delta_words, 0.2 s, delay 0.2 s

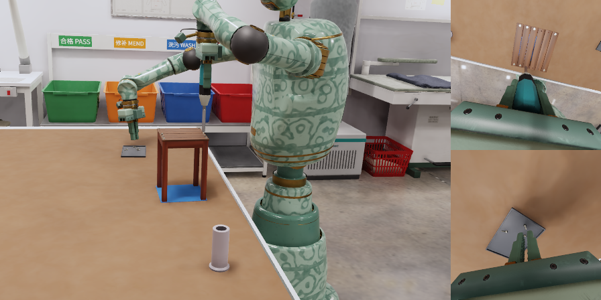R -349 538 1951, 14 99 -10, 55 0 84, 7. L -49 227 1478, 0 100 0, -22 0 97, 34. Base. Camera 588, 1 28 96, 100 -5 0

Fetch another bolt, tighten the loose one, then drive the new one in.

R right 0 open 1 L right 1 down 2 near 1 tipaway 0 close 34 B500500500
